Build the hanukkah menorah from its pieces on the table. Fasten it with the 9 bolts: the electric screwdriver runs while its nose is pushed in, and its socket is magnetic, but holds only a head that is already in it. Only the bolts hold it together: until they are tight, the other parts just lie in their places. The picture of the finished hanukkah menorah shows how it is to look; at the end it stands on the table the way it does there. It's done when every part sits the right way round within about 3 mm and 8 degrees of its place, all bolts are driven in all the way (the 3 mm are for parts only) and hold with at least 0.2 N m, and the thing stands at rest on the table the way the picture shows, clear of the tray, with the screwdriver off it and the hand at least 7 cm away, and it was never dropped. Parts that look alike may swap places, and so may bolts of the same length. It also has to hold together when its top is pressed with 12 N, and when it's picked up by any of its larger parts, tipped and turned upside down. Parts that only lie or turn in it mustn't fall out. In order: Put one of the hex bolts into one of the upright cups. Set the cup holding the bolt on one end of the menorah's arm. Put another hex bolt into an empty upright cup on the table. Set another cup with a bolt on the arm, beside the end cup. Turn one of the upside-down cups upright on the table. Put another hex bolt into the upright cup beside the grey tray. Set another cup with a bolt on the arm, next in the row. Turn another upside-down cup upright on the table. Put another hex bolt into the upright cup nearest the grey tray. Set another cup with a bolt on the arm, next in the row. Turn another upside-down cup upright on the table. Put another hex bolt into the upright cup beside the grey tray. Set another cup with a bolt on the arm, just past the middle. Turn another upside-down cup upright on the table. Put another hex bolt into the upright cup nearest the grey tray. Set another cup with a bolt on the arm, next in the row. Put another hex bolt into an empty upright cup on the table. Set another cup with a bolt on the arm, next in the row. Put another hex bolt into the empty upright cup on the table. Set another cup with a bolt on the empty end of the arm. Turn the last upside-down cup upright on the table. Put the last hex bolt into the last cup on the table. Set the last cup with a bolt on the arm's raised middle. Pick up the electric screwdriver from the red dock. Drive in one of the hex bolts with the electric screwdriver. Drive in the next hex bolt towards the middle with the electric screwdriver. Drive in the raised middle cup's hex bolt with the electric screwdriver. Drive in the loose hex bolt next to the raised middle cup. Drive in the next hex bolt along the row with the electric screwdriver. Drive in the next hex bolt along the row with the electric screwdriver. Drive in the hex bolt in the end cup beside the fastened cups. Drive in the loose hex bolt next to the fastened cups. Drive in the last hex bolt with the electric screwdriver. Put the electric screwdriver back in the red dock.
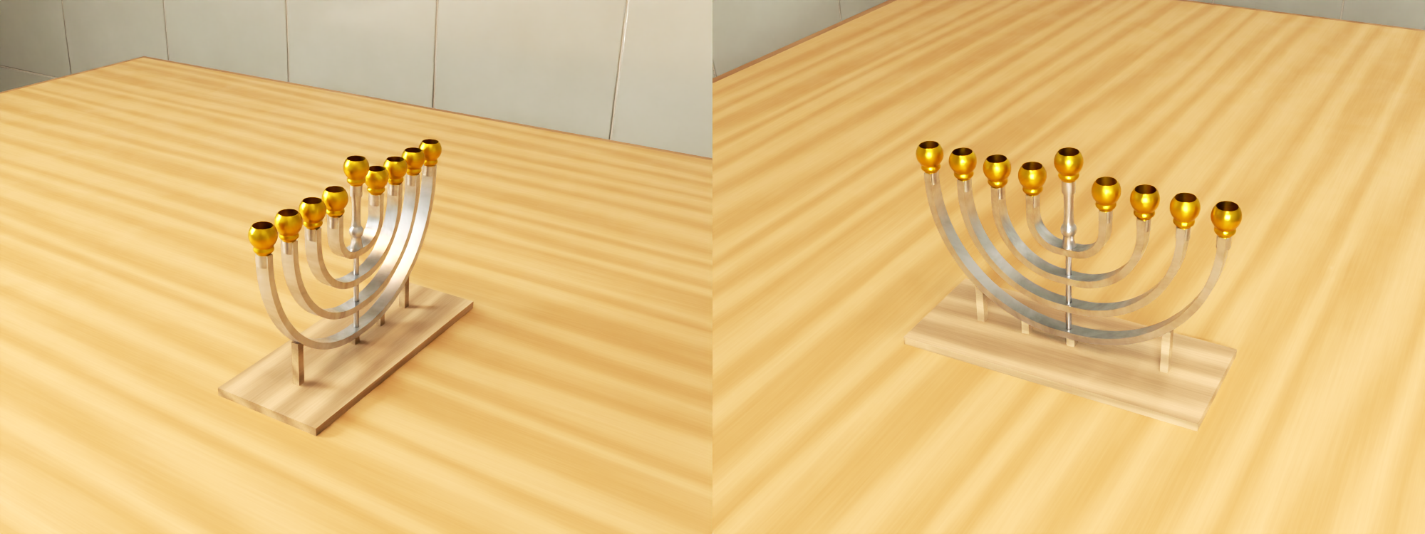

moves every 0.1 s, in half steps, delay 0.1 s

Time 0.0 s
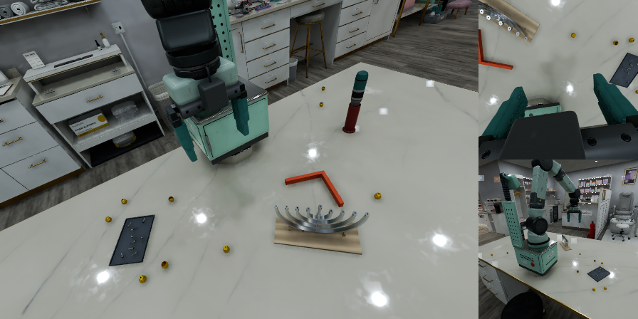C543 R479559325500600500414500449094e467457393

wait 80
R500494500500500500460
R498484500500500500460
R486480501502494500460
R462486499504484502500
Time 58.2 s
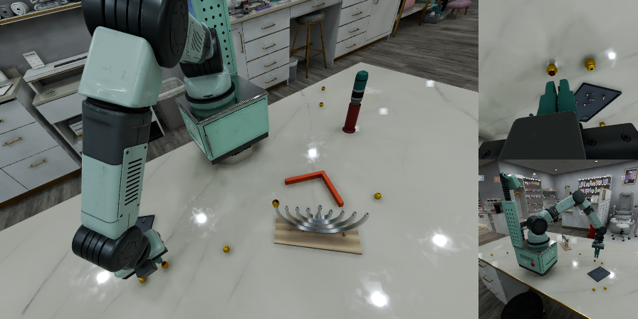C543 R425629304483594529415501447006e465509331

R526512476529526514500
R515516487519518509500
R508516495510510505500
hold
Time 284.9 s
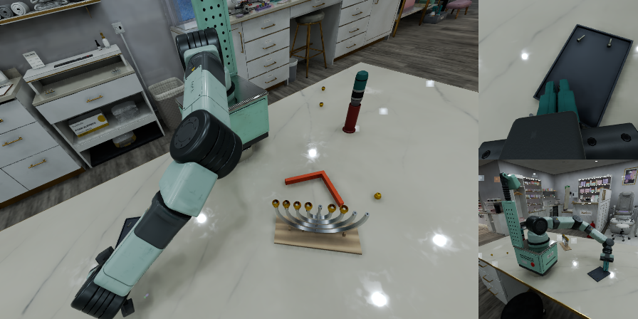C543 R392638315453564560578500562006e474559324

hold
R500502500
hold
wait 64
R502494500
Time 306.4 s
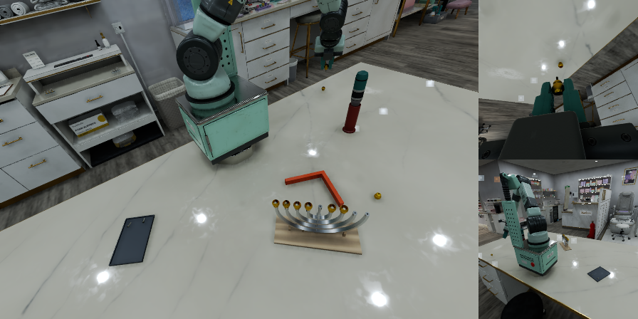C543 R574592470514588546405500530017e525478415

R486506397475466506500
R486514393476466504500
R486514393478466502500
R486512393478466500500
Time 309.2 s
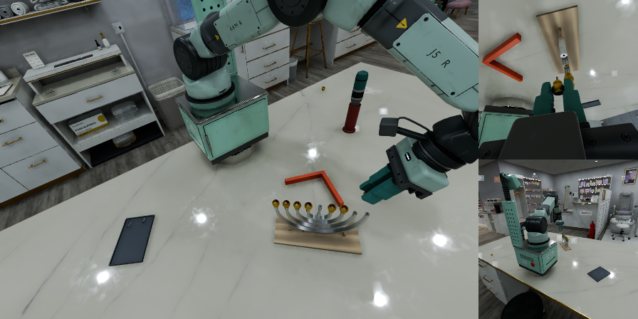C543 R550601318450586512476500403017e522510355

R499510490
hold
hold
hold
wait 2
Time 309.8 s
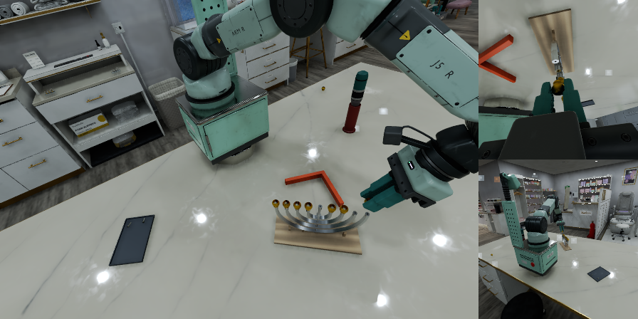C543 R550603316449585511479500402017e524514354

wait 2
R496502500
R486506501
R478512502
R478520502
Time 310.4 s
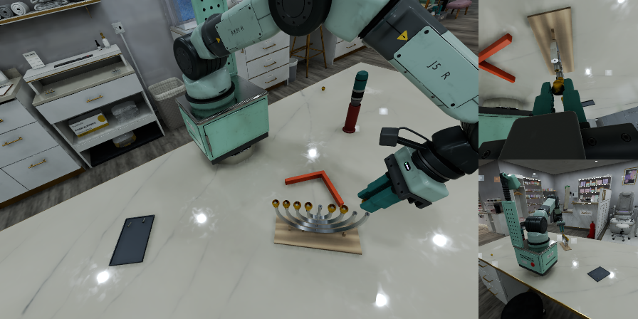C543 R548604316449585511479500402017e523513354

R486524503
R494524502
R498518500
R502512498
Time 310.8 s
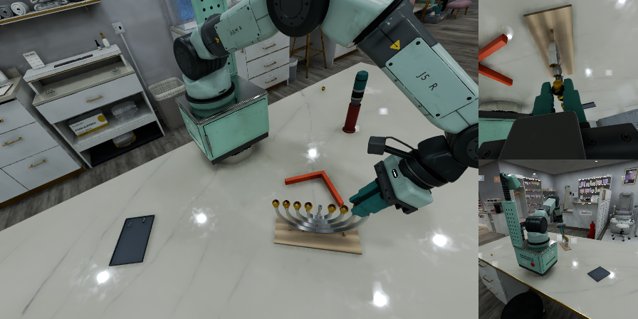C543 R545609316449585511479500402017e523514353

hold
R500502500
R498500500
R496502500
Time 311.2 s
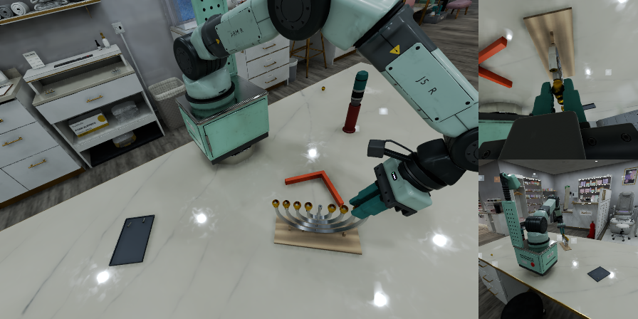C543 R545609316449585511479500402017e523514352

R498502502
R500500504
R504500504
R504500500
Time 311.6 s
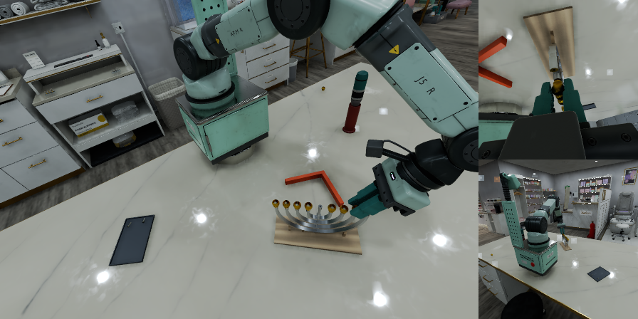C543 R545610316449585511479500402017e523514352

R502500496
R498500496
hold
R498502500
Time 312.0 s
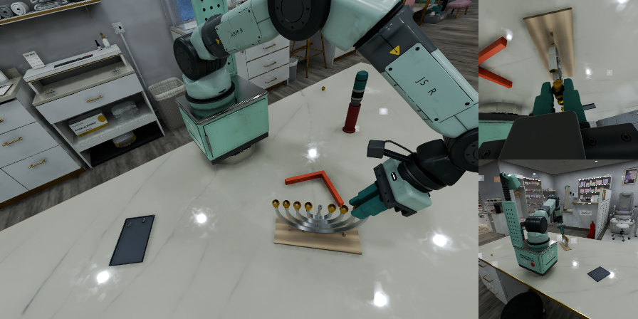C543 R545610316449585511479500402017e523514352

R500504502
hold
R500500502500500500514
R500500500
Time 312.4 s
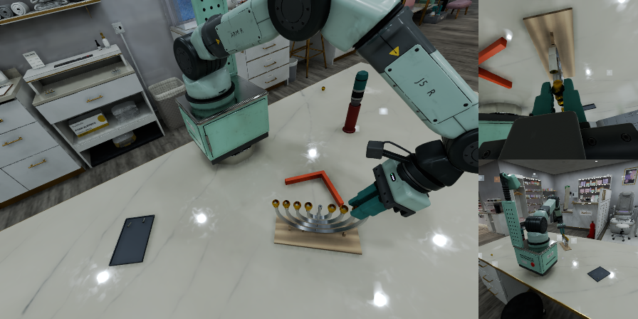C543 R545610316449585511479500402017e523515352

hold
hold
hold
hold
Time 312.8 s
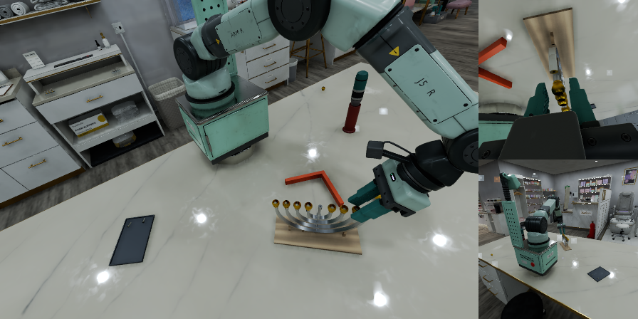C543 R545610316449585511479500402031e523515352

hold
hold
hold
Re511498511
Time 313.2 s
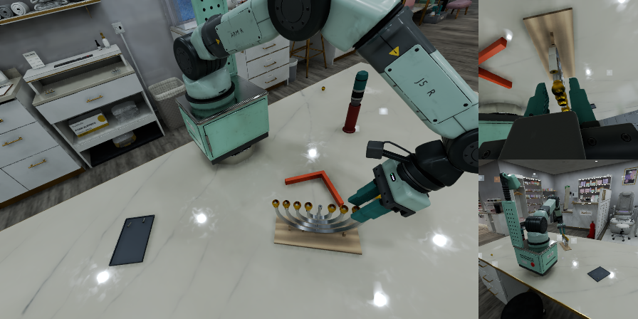C543 R545610316449585511479500402031e523515352

hold
hold
R500500500
hold
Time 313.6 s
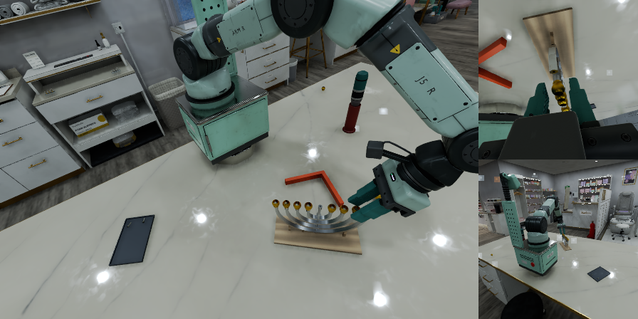C543 R545610316449585511479500402031e524514354

hold
hold
hold
hold
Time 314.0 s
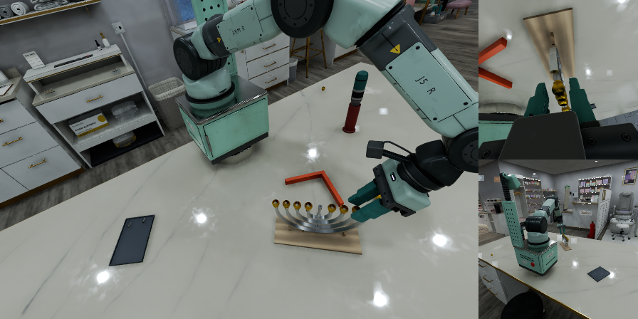C543 R545610316449585511479500402031e524514354

hold
hold
hold
hold
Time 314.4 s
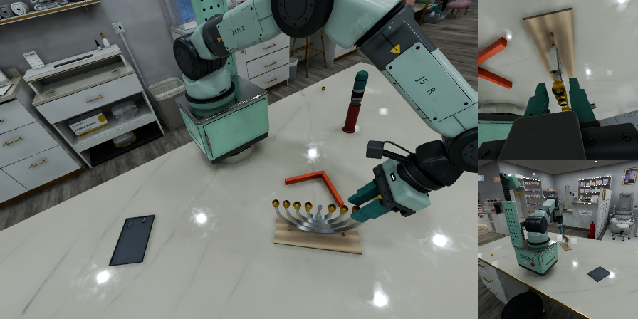C543 R545610316449585511479500402031e524514354

hold
hold
hold
hold
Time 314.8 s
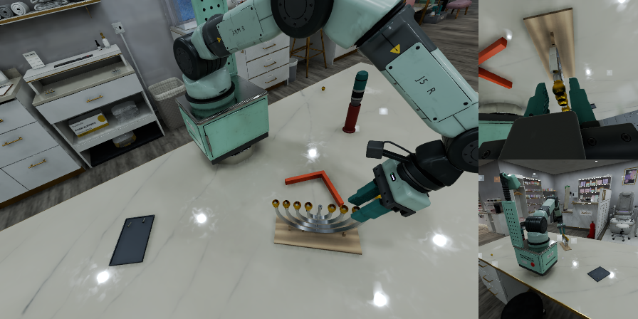C543 R545610316449585511479500402031e524514354

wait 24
R502494500
R506480498
R504460498500504498500
R496436500500512496500
R478438498499524492500
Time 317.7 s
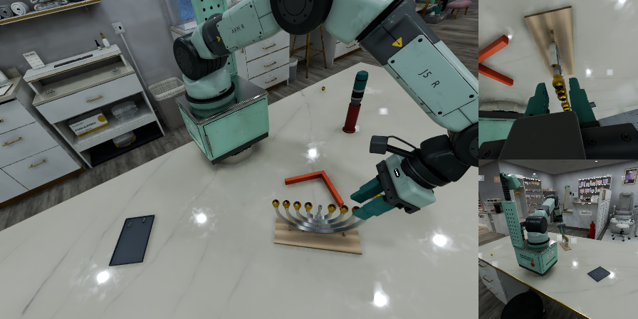C543 R546606316449585511478500403031e524512354

R456462501495540488500
R440488504493552485480
R438498503493554485500
R436502503491554485500
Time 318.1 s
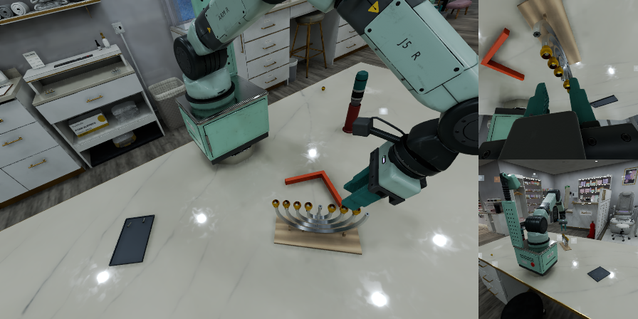C543 R538598316461590520453499412030e514500354

R431504505489556487500
R429506505489556489500
R431506505489554491500
R431506505488554493500
